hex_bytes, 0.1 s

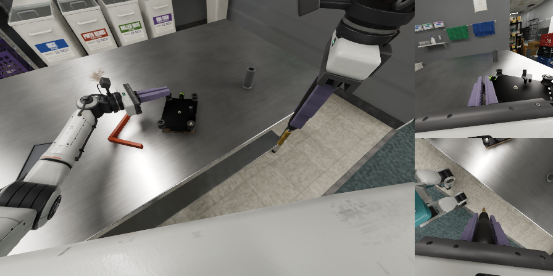R 211 262 238, 0 100 0, 48 0 88, 34. L -169 408 503, 82 19 55, 56 0 -83, 8. Camera 481, 0 83 56, 100 0 0

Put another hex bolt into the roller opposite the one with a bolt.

7FF800800800800800CF07EC800802800800800FFF
